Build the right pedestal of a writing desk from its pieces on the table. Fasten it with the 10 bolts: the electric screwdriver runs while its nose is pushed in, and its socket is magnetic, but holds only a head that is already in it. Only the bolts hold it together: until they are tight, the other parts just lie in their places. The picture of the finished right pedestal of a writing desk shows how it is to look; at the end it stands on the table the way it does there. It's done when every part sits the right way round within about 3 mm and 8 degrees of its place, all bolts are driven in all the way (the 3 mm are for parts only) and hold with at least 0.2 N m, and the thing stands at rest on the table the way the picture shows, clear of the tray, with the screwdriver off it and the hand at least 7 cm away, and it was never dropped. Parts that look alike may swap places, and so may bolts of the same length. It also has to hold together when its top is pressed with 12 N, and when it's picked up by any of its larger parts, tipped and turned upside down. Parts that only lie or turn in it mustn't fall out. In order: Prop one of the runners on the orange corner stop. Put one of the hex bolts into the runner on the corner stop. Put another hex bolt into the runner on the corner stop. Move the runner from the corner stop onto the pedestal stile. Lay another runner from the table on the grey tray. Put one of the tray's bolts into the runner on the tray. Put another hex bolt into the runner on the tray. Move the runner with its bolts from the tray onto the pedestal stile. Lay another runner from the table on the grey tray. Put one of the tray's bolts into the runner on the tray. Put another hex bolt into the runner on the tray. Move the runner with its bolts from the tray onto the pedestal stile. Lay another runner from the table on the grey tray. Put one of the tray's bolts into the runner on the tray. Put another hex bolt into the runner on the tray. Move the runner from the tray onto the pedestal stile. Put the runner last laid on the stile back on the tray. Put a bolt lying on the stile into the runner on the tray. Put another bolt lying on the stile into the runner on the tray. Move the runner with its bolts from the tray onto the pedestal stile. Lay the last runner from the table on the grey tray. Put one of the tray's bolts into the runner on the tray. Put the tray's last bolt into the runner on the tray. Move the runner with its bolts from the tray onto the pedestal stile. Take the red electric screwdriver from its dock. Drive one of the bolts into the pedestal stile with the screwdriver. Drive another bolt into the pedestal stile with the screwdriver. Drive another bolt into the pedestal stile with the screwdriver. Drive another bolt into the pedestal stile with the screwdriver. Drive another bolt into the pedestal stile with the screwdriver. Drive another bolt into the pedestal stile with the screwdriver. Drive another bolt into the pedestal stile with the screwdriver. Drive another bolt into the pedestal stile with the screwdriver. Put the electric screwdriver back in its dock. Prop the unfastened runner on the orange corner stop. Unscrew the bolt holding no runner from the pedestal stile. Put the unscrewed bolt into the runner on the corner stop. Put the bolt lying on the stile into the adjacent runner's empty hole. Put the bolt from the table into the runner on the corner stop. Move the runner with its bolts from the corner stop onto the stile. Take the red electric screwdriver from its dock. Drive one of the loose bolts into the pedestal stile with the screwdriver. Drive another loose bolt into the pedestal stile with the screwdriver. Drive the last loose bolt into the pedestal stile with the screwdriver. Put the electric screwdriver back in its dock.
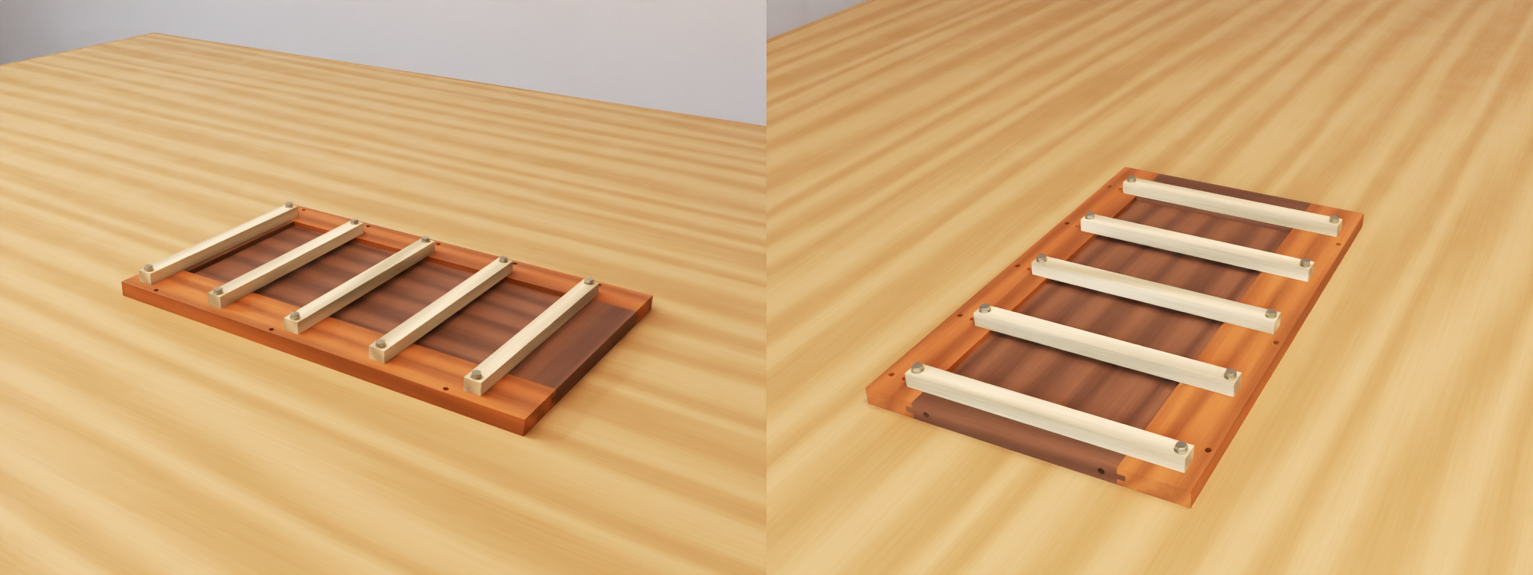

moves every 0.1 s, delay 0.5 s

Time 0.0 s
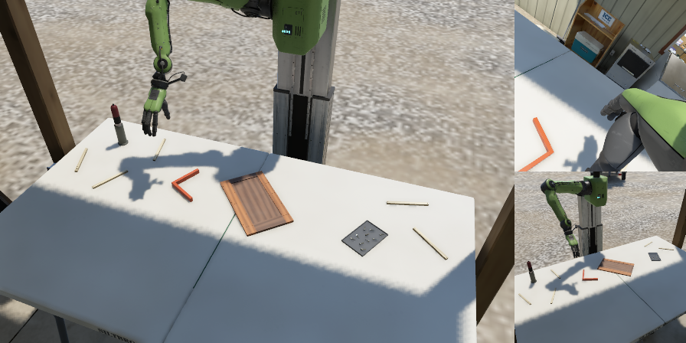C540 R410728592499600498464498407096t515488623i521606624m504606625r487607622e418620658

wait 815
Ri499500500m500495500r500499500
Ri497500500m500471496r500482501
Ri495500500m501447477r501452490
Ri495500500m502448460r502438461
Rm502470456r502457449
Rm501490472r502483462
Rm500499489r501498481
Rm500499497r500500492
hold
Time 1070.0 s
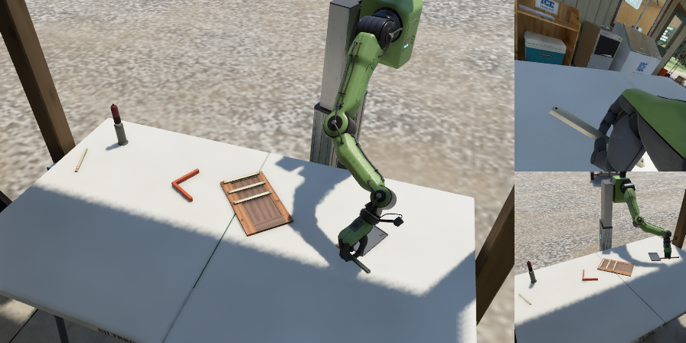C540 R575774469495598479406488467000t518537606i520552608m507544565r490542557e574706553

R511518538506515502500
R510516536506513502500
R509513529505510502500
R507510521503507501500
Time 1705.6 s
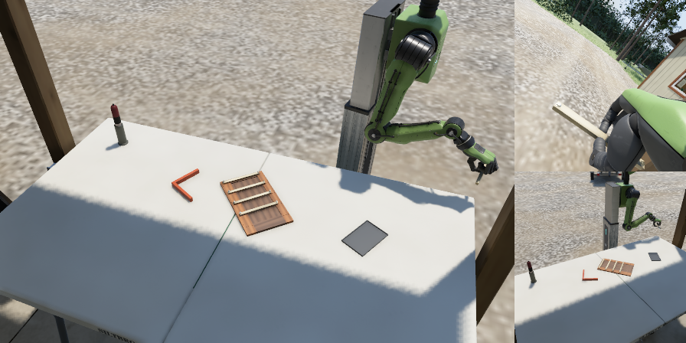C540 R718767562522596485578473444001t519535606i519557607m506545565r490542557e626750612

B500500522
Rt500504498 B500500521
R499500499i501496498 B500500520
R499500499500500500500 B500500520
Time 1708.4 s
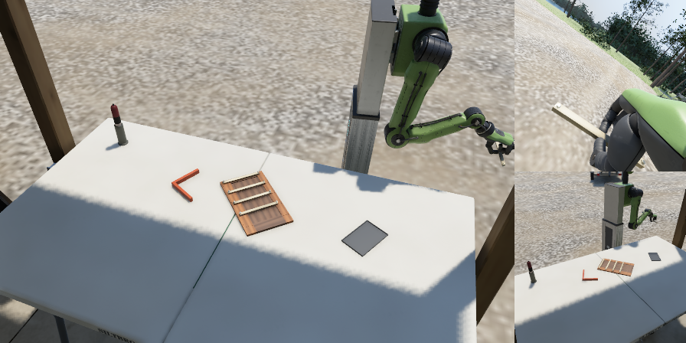C540 R747767591526596494593473475000t518536606i519557608m506545565r490542557e642750604

R499500499 B500500508
R499500499500501500500 B500500507
R499499499 B500500507
B500500507
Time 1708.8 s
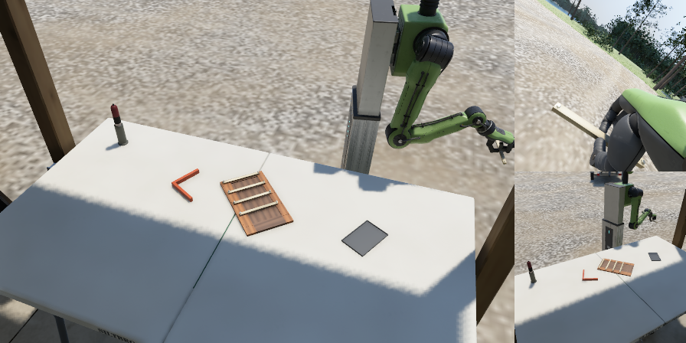C540 R749767594526596494594473477000t518536606i519557608m506545565r490542557e643750603

R500500499 B500500506
B500500505
R499500499 B500500505
B500500505
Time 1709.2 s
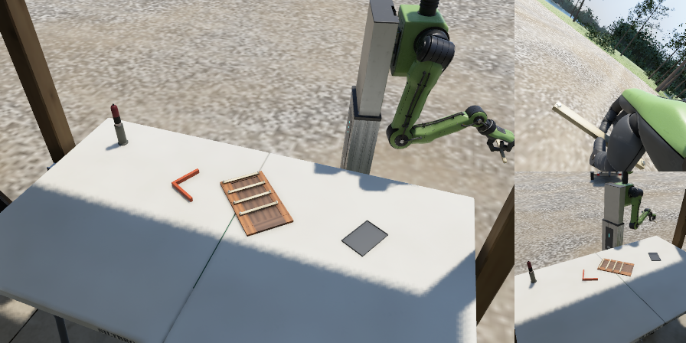C540 R750767596526596495594473479000t518536606i519557608m506545565r490542557e644750602

B500500504
R500500499 B500500503
B500500502
R499500499 B500500502
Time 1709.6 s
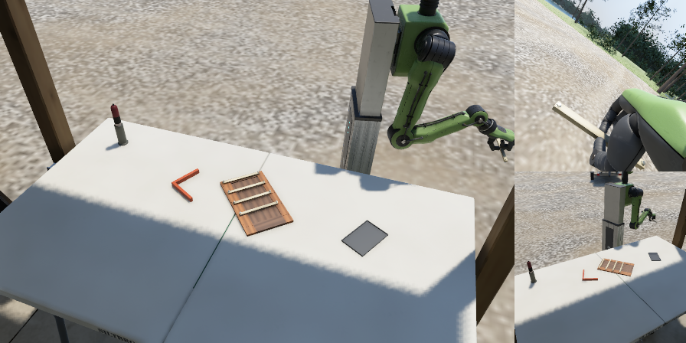C540 R751767597526596495594473480000t518536606i519557608m506545565r490542557e645750602

R499500499500501500500
hold
R500500499
R499500499
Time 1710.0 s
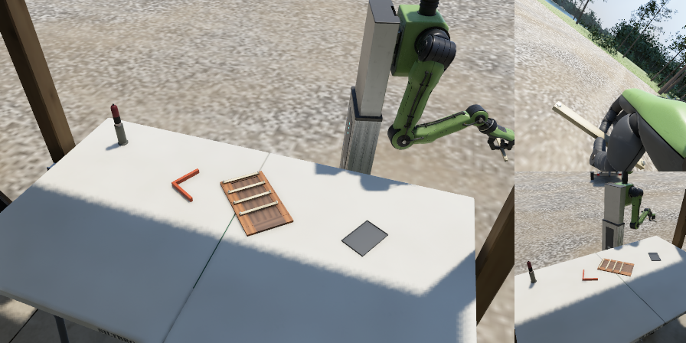C540 R751767597526596495595473481000t518536606i519557608m506545565r490542557e645749601

B499500500
Rt500503499 B498500499
B498500499
R500499499 B498500498
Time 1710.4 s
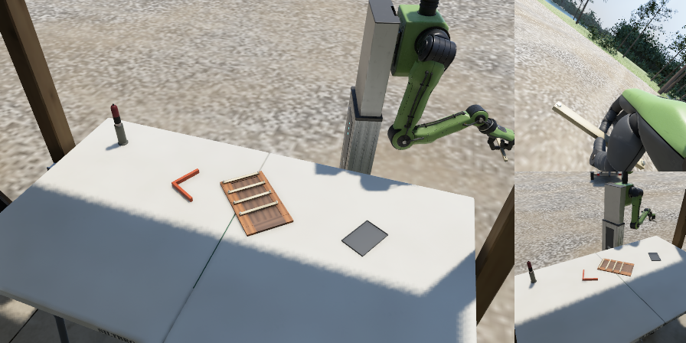C540 R751767597526596495594473481000t518536606i519557608m506545565r490542557e645749600

R500500499 B497500498
B496500498
B495500498
B495500498
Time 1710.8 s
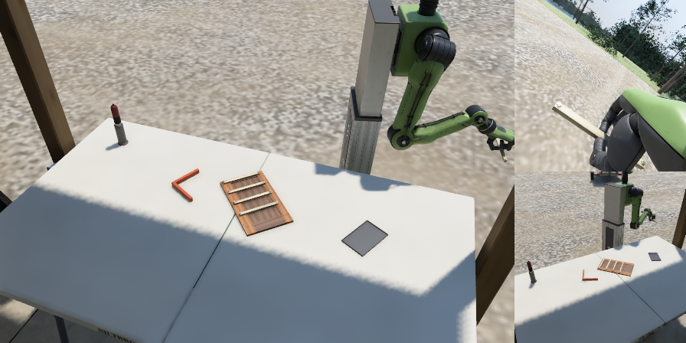C540 R750767597526596495594473481000t518535606i519557608m506545565r490542557e644749600

B495500498
B494500497
R500500499 B494500497
B493500497
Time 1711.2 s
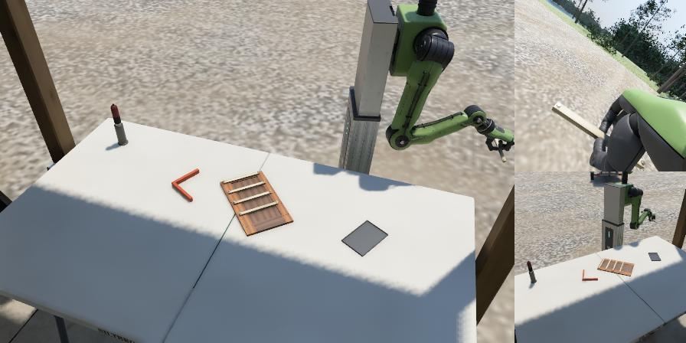C540 R748767596526596495594473480000t518535606i519557608m506545565r490542557e642749600

B493500497
B492500496
B492500496
R499500500501501500500 B491500496
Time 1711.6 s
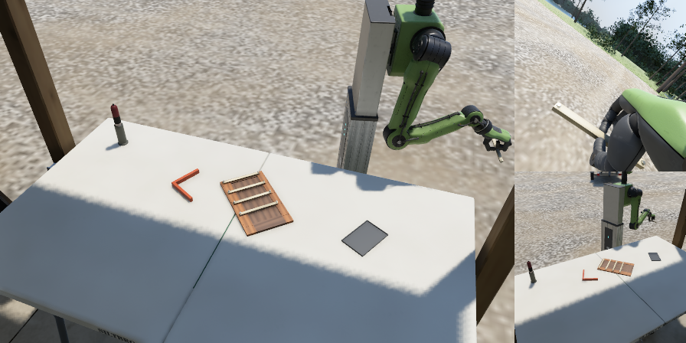C540 R745767596526596495594473479000t518535606i519557608m506545565r490542557e639749600

B491500496
R500499500500500500500 B490500496
B490500496
R500500500 B489500495
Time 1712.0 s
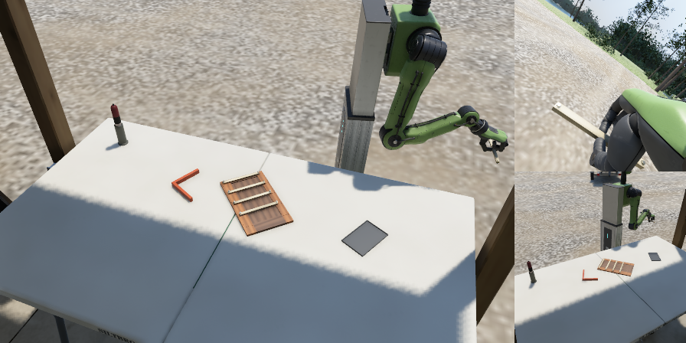C540 R742767595526596494594473478000t518535606i519557608m506545565r490542557e636749600

R499500499 B489500495
R499500499 B489500495
B488500495
B487500494
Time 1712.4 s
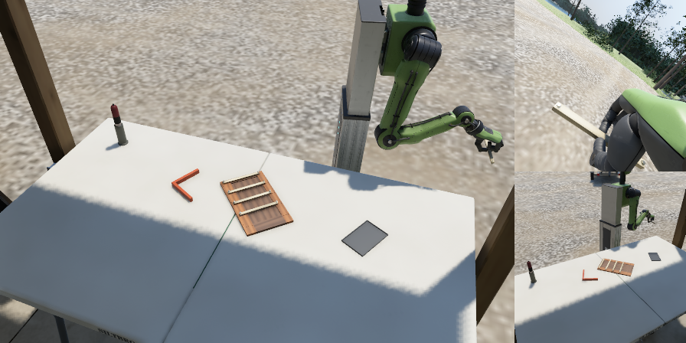C540 R736767594526596494593473476000t518535606i519557608m506545565r490542557e630749601

B487500494
B487500494
B487500494
B486500494
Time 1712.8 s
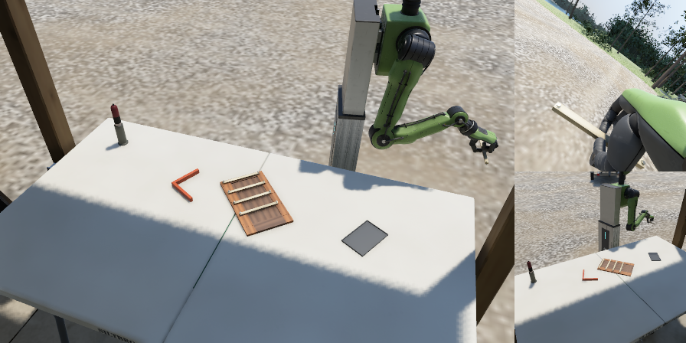C540 R730767593526596494593473475000t518535606i519557608m506545565r490542557e624749601

B486500494
B486500494
R499500499 B485500494
B485500493
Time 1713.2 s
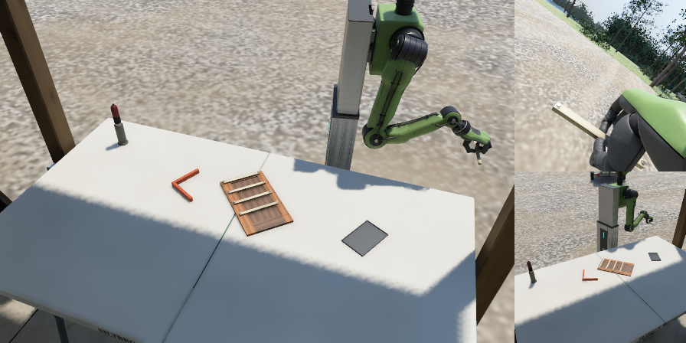C540 R723767592526596493593473473000t518535606i519557608m506545565r490542557e618749602

B485500493
B484500493
B484500493
B484500493
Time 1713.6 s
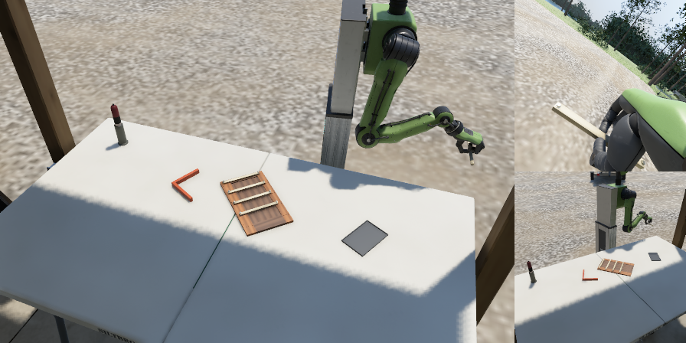C540 R715767592526596493592473471000t518535606i519557608m506545565r490542557e610749603

B484500493
R500500499 B483500492
B483500492
R499499500500500500500 B483500492
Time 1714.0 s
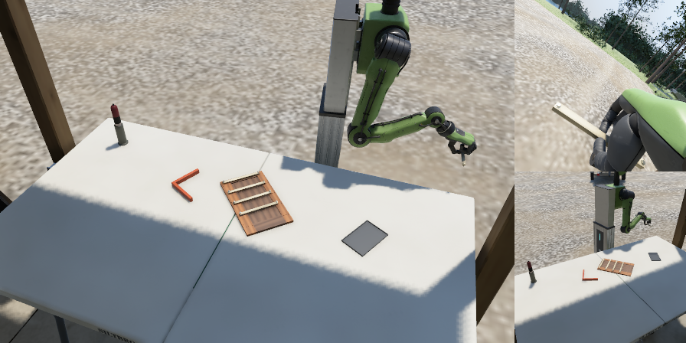C540 R707767591526596492591473470000t518535606i519557608m506545565r490542557e602749605

R500500500 B483500493
B483500493
B483500492
B483500492
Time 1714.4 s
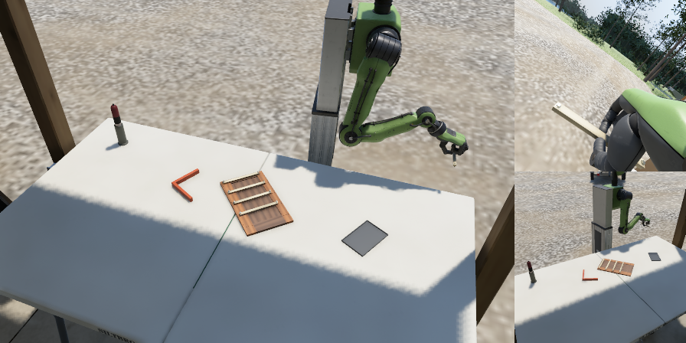C540 R698767590525596492591473467000t518535606i519557608m506545565r490542557e594749606

B482500492
Rt501504499 B482500492
B482500492
B483500492
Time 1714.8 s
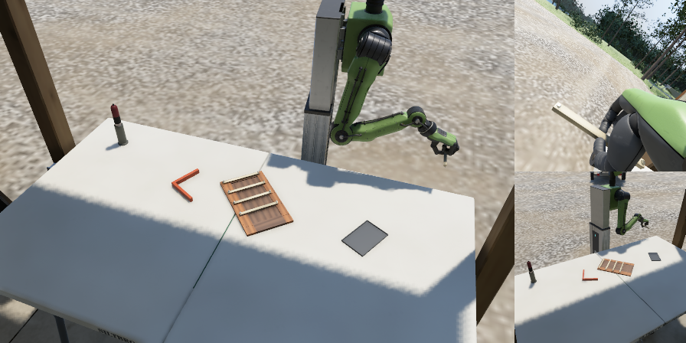C540 R689767590525596491590473465000t518535606i519557608m506545565r490542557e585749608

B483500492
B482500492
B482500492
B482500492
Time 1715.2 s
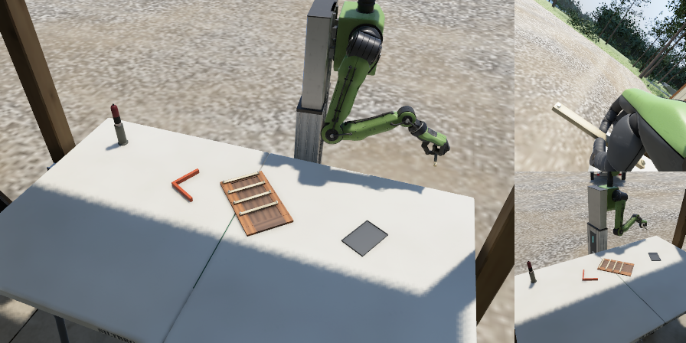C540 R680767590525596490589473463000t518535607i519557608m506545565r490542557e576749611

B482500492
B483500492
B483500492
B483500493
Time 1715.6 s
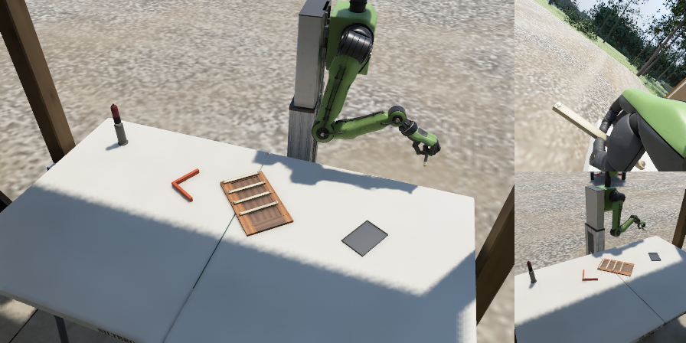C540 R671767590525596490588473461000t519535607i519557608m506545565r490542557e568749613

B483500493
B483500492
B483500492
B483500492
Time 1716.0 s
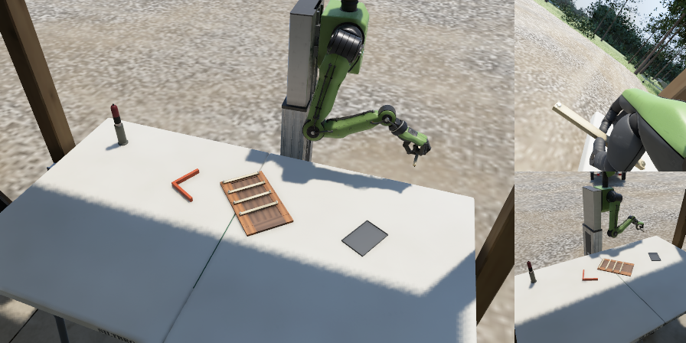C540 R662767590524596489587473459000t519535607i519557608m506545565r490542557e559749616

B483500493
B483500493
B484500493
B484500493
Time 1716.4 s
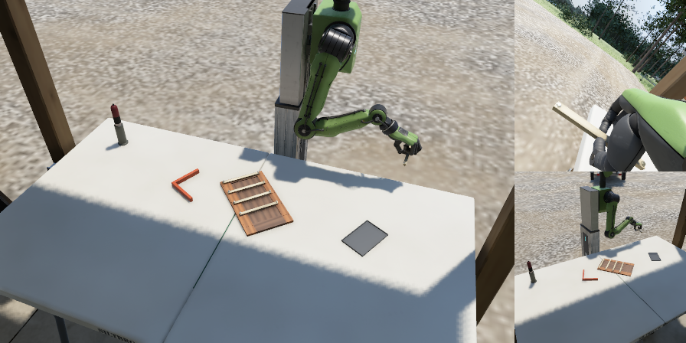C540 R653767591524596489586473457000t519535607i519557608m506545565r490542557e551749619

B484500493
B485500493
R500499501 B485500493
B485500493
